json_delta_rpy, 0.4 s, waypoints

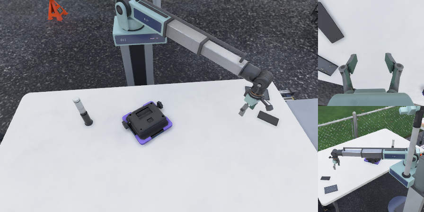R 686 610 103, 4 2 -100, 47 -88 1, 74. Base. Camera 1258 71 949, -61 5 -79, 9 100 0

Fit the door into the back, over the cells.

{"arm": {"position": {"x": -0.3, "y": 148.5, "z": -49.8}, "rotation": {"roll": -0.1, "pitch": 1.2, "yaw": 20.2}}}
